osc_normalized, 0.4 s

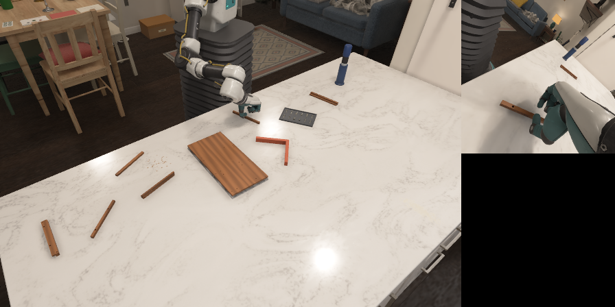R 450 -405 16, 0 10 -100, 20 98 9, 6, tips 17 31 107, 18 60 108, 7 43 72, -10 40 65, -21 39 58. Base. Camera 1042 -1404 832, -42 61 -67, 83 56 -1

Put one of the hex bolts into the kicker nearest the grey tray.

[0.210, 0.118, 0.076, -0.050, 0.050, -0.407, 1.00, 0.007, 0.053, -0.025, 0.013, -0.047, -0.024, 0.000, -0.001, -0.021, 0.000, 0.000, -0.020, -0.001, 0.000, -0.013, 0.000, 0.000, 0.000]
